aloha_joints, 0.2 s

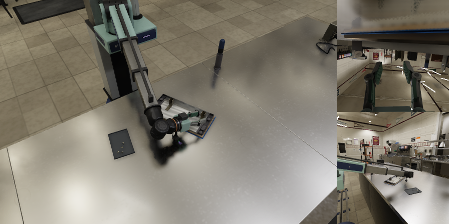R joints 13 77 189 189 74 -98 68, 848 33 823, 2 97 -24, -99 -1 -10, 50. Torso joints 580. Base. Camera 1359 -471 1647, -56 36 -74, 55 84 -1
[0.234, 1.340, 0.189, 0.189, 1.286, -1.718, 1.186, 0.52, 0.580, 0.000, 0.000, 0.000]

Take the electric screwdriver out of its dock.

[0.191, 1.391, 0.175, 0.175, 1.188, -1.721, 1.183, 0.51, 0.580, 0.000, 0.000, 0.000]
